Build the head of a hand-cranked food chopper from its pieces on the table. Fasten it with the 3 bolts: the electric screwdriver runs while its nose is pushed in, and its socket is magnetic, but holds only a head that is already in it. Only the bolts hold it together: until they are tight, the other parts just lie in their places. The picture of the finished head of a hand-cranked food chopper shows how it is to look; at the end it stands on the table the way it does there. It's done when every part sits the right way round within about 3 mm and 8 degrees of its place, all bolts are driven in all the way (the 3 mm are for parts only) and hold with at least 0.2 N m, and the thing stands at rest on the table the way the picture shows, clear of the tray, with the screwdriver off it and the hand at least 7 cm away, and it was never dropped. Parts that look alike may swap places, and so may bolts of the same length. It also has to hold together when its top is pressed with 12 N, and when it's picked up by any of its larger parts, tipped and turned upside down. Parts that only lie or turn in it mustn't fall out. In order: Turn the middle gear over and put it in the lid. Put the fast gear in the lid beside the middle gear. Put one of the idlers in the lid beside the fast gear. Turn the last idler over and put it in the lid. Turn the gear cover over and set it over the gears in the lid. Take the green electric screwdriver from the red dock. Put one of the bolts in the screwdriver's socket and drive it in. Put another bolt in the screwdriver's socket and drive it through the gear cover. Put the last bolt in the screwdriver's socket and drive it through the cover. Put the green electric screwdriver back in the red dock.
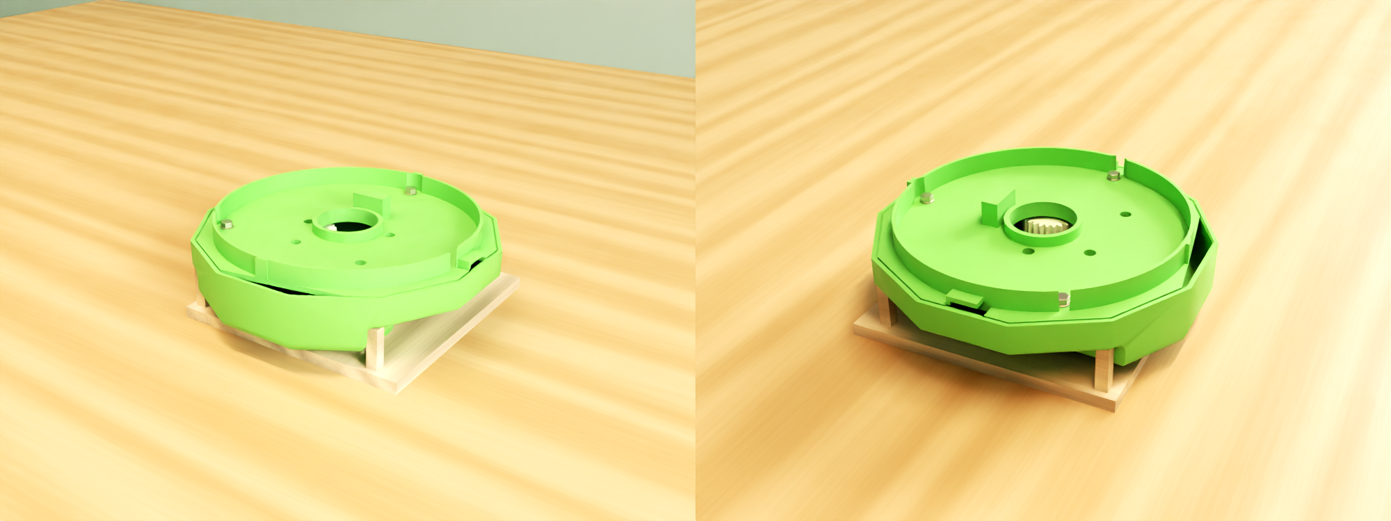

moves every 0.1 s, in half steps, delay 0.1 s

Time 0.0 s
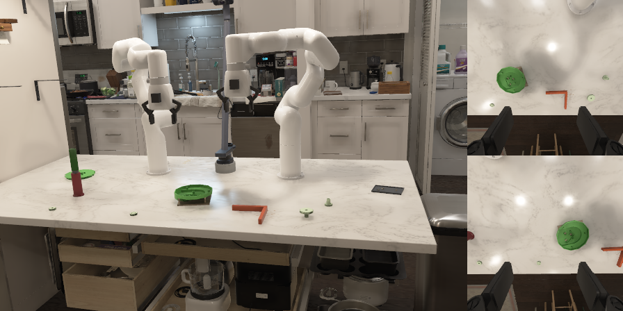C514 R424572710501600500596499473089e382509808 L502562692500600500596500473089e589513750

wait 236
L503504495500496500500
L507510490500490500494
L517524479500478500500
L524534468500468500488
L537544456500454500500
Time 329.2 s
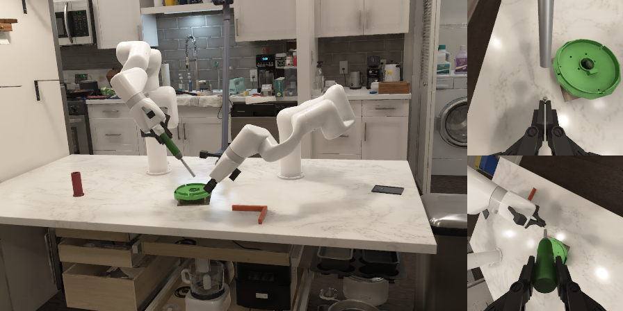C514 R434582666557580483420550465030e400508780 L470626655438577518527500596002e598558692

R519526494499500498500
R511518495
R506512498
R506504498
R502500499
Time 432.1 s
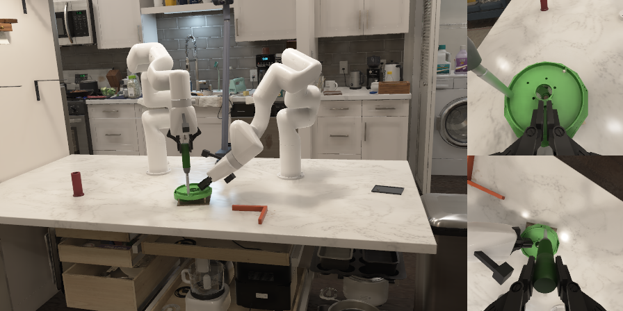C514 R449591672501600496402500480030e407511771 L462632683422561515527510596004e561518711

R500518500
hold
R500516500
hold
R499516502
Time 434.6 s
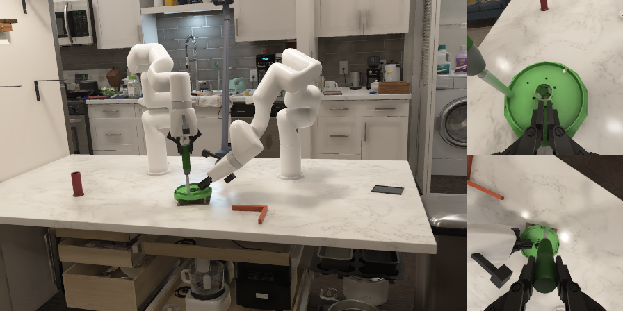C514 R449593671501600496402500480030e407511770 L462632683422561515527510596004e561518711

hold
hold
hold
R499518502
hold
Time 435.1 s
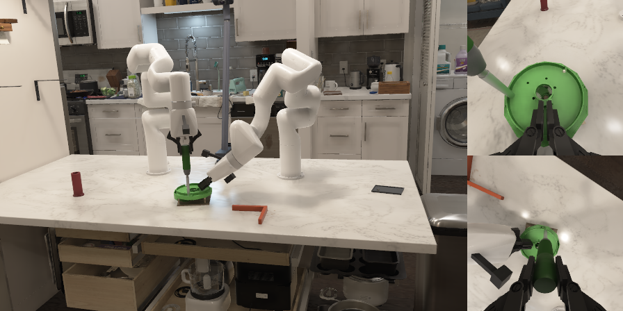C514 R449593671501600496402500480030e407511770 L462632683422561515527510596004e561518711

hold
R499518502
hold
R499518502
hold
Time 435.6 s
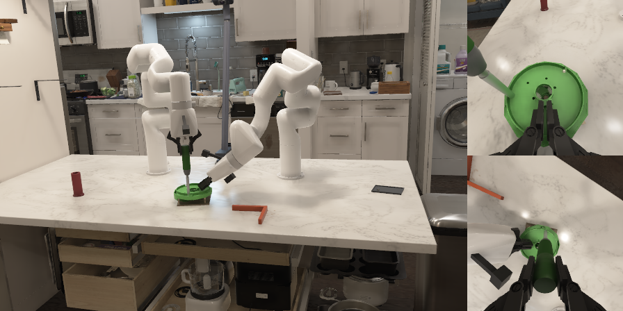C514 R449593671501600496402500480030e407511770 L462632683422561515527510596004e561518711

R499518502
hold
hold
hold
hold
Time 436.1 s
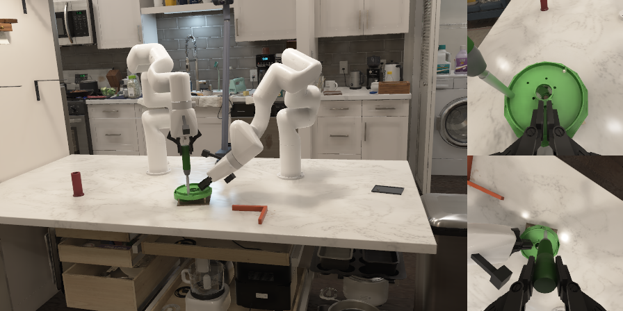C514 R449593671501600496402500480030e407511770 L462632683422561516527510596004e561518711

hold
L500508500
hold
L500510500
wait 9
R500512506
R500506508498500501500
R501500512496500501500
R501498512494500502500
R501496512
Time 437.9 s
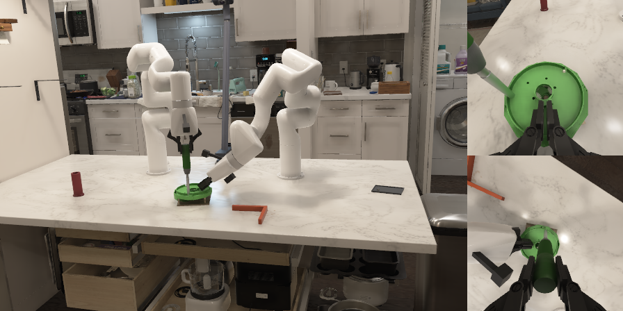C514 R449592673501600492402499480030e407510774 L462632683422561516527510596005e561518711

R500492508498500501500
R502488506
R501486504 L501508502
R502488501502500501500
hold
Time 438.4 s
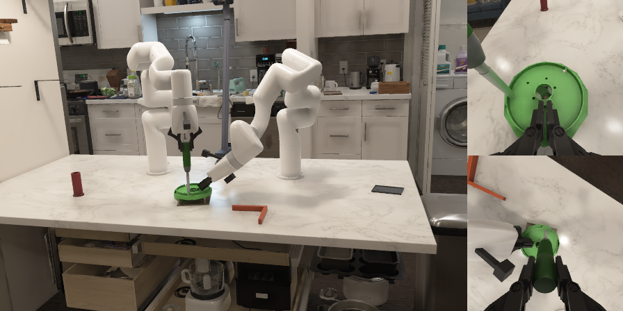C514 R450591674500600491402498480030e407509775 L462632683422561516527510596004e561518711

hold
R499496498 L500510500
hold
hold
Le549540453
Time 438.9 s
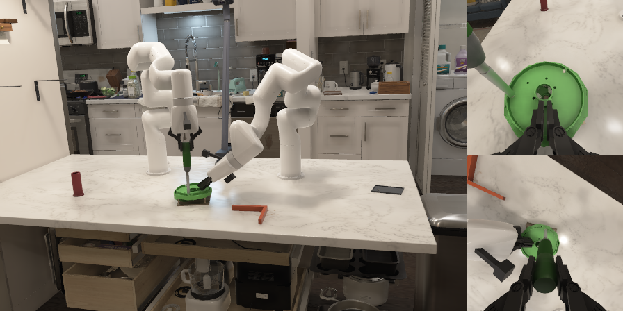C514 R450591674500600491402498480030e407510775 L462632683422561516527510596004e561518711

R500492500
R500484500 L502510499
R500470500
R501464502 L502508501
R502468501
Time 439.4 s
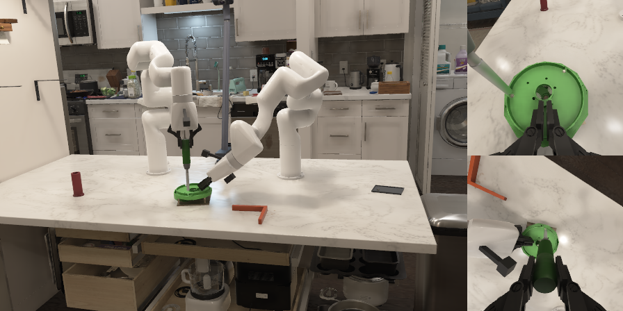C514 R450586674500600491402498480030e406509776 L462632683422561516527510596004e568522706

R502478501
R501490502 L502510499
hold
L502512501
hold
L502510501
hold
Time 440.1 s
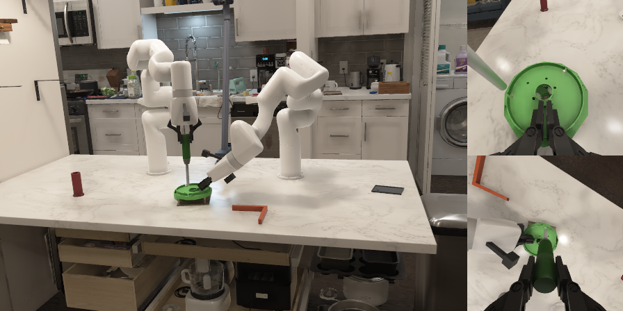C514 R450583674500600491402498480030e406509777 L462632683422561515527510596004e568522706

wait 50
R499496498 L502510499499500498504
R497492497499500496500 L502508499
R493490496498500492500 L502506501499500498506
R483486492498498486500 L502500501
R476486490496494478500 L503494503500500500504
R466484485495494470500 L506484500
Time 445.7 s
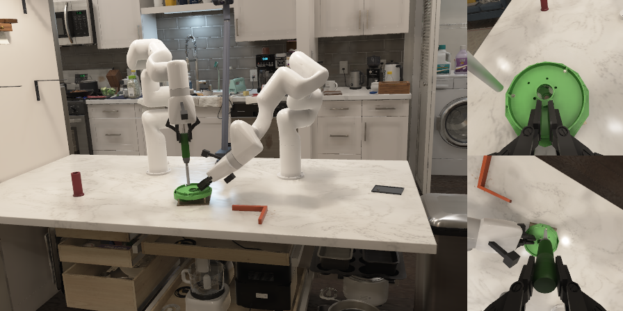C514 R448581673507599490402505479030e405508779 L462632683422561515527510596011e568522707

R462486484494494464500 L512476497
R457486481491492463500 L525470493
R455490482491492461500 L540470493e498460565
R456492486493492462500 L554474486501498498500
R456492486493494462500 L567480479503498495500
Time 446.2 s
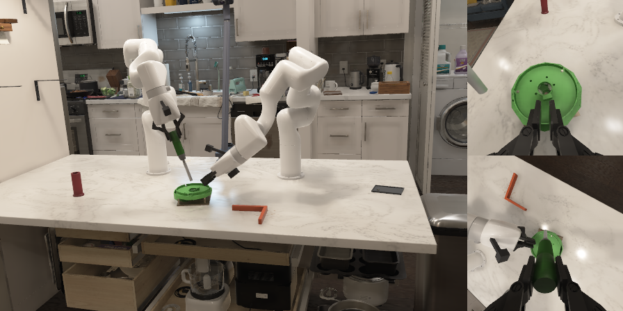C514 R437578669541590485411535470030e401507783 L470625682423562515527511596012e568513720

R465492487493494469500 L580490468504496493500
R474494491493496477500 L585494463505496490500e476480555
R483496492496498485500 L590504459506494486500
R490498495497500490500 L592506457506494484500
R498500499 L598510457508492483500e492496515
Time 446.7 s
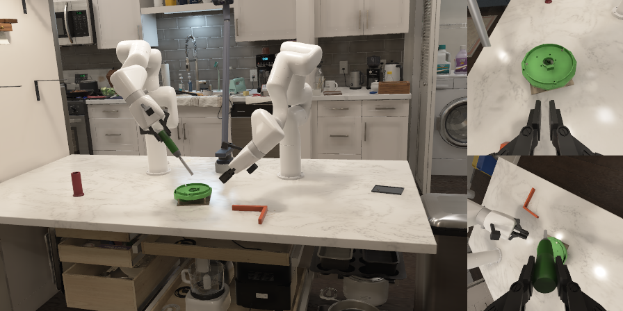C514 R431577666557580482420549466030e399508781 L489624674428568514523505597012e563509733

L595508462508492483504
L596508466506492484500
L591506469504492484500
L596506472504490484497
L595508477506490484500
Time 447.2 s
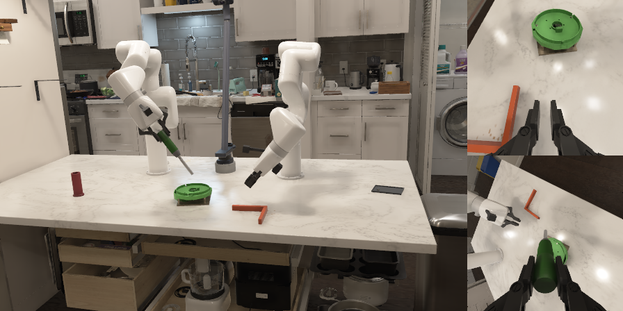C514 R430577666558580482420550466030e399508782 L516626664438578512514497599016e563508735

L596510480506490484500
L597512482504492484500e512502499
L600510486503490482500
L597508491503490482500
L600506494504490484500
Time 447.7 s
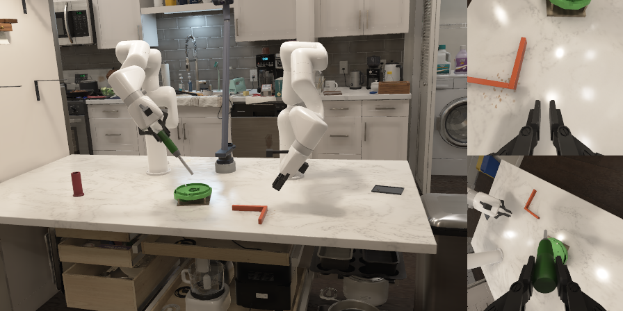C514 R430577666558580482420550466030e399508782 L542629660449586509504492600013e566508735

L603506495504490484504
L600504500503490482500
L599506503503490482500
L597508505502490485500
L594510508502490485497e511502501
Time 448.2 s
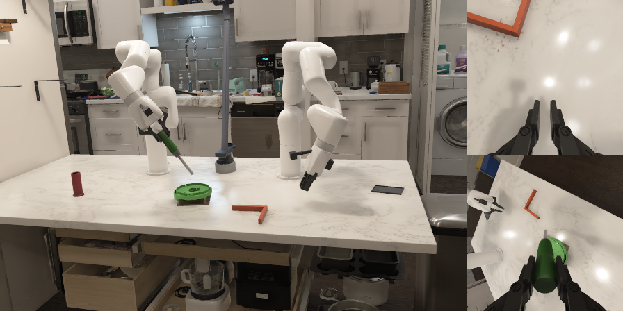C514 R430577666558580482420550466030e399508782 L565630660460591508495489599017e571509736

L594510514502490485500
L597510520501490483500
L600512523501488483500
L596510522499488484500
L599510525499488484500
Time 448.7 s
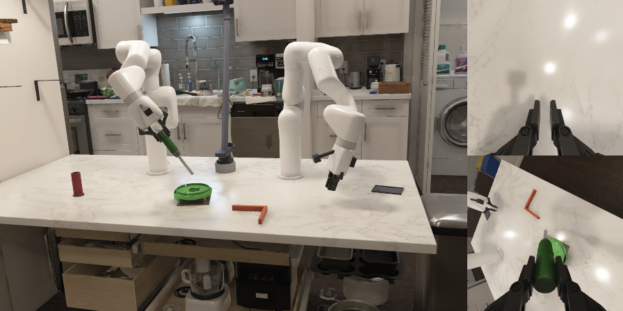C514 R430577666558580482420550466030e399508782 L590633664472596505484490598015e574509737

L600510527499488484500
L599512534499488484500e514502504
L594512537499488484500
L591512540499488484500
L589510543499488484500
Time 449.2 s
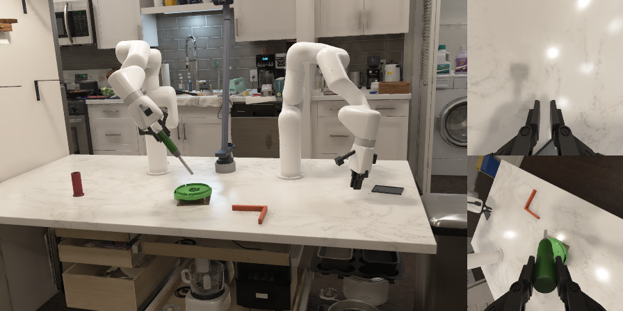C514 R430577666558580482420550466030e399508782 L616636673485599503472493596015e578510739

L586508546499488484500
L577506544498488486500
L566504541499490488500
L551502531499494490500
L533502520498496492500
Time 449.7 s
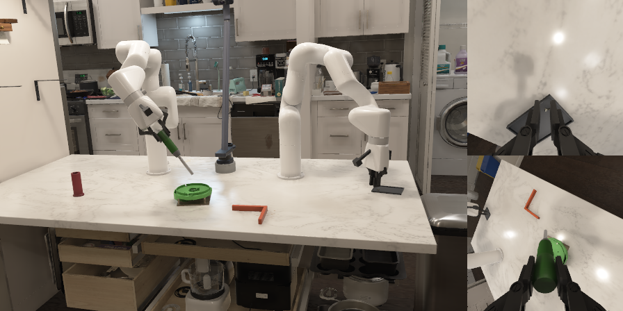C514 R430577666558580482420550466030e399508782 L636637683497600501462498593015e582511742

L518502513499496496500
hold
L504498501
hold
hold
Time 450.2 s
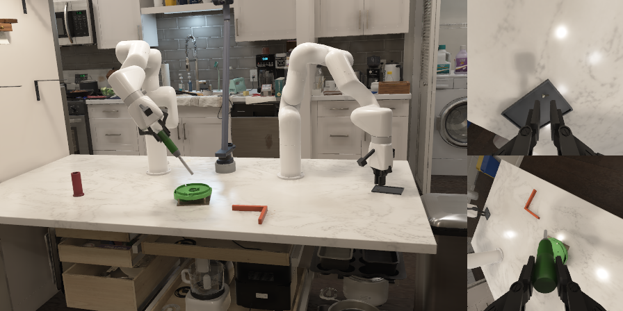C514 R430577666558580482420550466030e399508782 L640638686500600500460500592015e582511742

hold
hold
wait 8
L501502502e494500493
L499506502
L496512501
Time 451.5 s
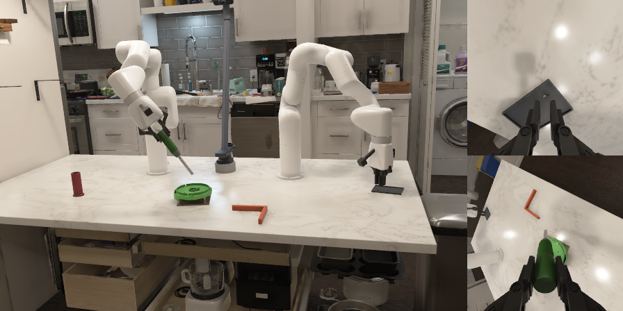C514 R430577666558580482420550466030e399508782 L639638686499600500460500592015e582511741

L496518501499502498500
L496520499
L498516501
L500512500
hold
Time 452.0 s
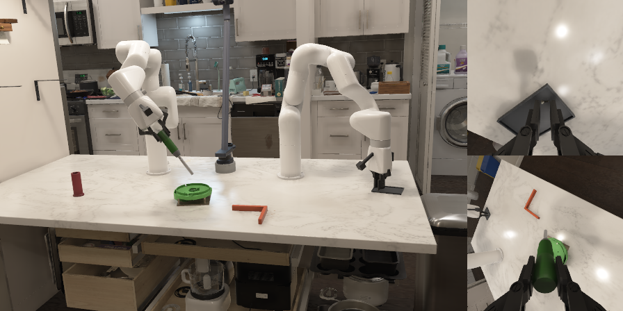C514 R430577666558580482420550466030e399508782 L639642686500600500461500592015e585512741

L502502499
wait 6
L500502500
hold
hold
L500500500
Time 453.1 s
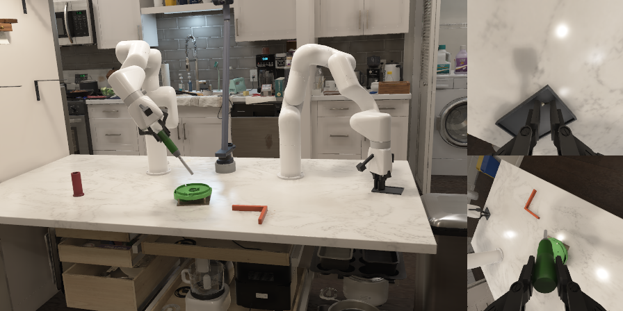C514 R430577666558580482420550466030e399508782 L639643686500600500461500592015e585512741

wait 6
L500496500
L501490502
L504482501
L509478502
L521468502
L537460506
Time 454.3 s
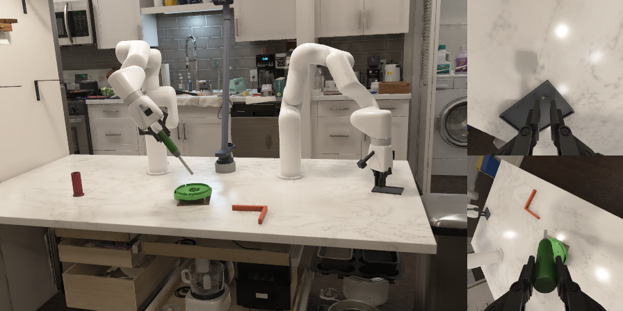C514 R430577666558580482420550466030e399508782 L641638686500600500461500592015e582511742

L550458506
L552460506
L550466506
L538472503
L524482503
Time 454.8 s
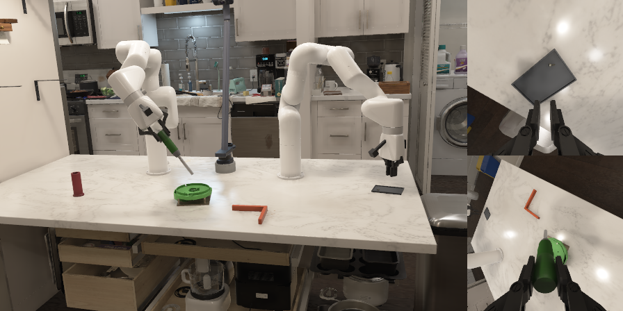C514 R430577666558580482420550466030e399508782 L653629688500600500461500592015e583511743

L517486501
L509494504
hold
L500500500
hold
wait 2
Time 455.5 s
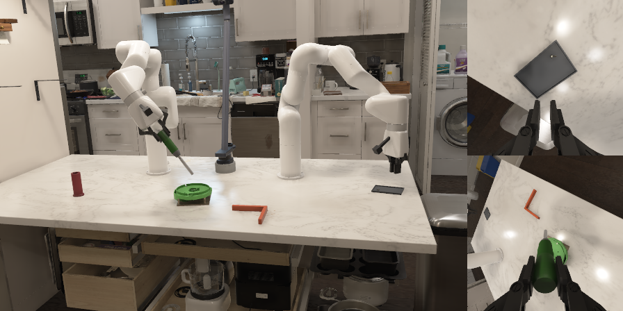C514 R430577666558580482420550466030e399508782 L655627688500600500461500592015e584511744

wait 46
L496502499
L491506498
L478514496
L468520497
L457526494
L453528495
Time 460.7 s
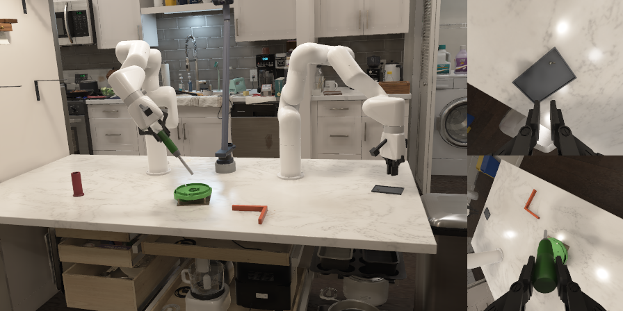C514 R430577666558580482420550466030e399508782 L650630688500600500461500592015e582511743

L452530493
L459526495e491498490
L470518496500498500500
L480510495
L491506498
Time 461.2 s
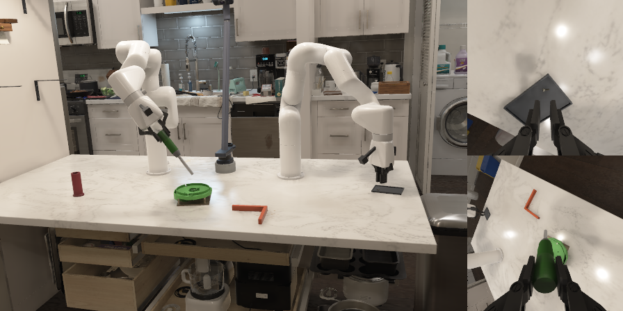C514 R430577666558580482420550466030e399508782 L640636686500600500460500592015e580510742

hold
hold
hold
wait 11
L500506500
L500512500
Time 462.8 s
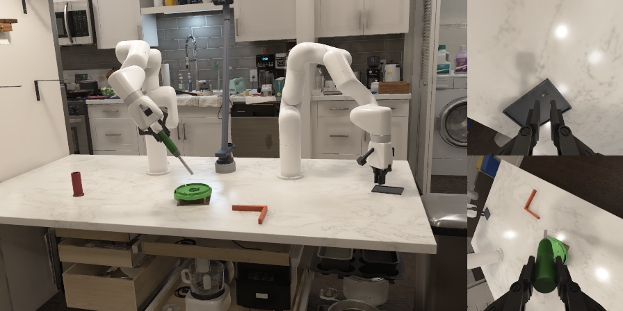C514 R430577666558580482420550466030e399508782 L639637686500600500460500592015e580510742

L500520500500502500500
L501522498
L499524498
L500518500
hold
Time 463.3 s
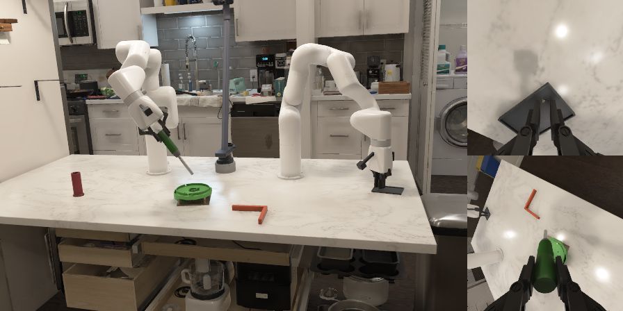C514 R430577666558580482420550466030e399508782 L639642686500600500461500592015e585512741

L501506502
hold
hold
hold
hold
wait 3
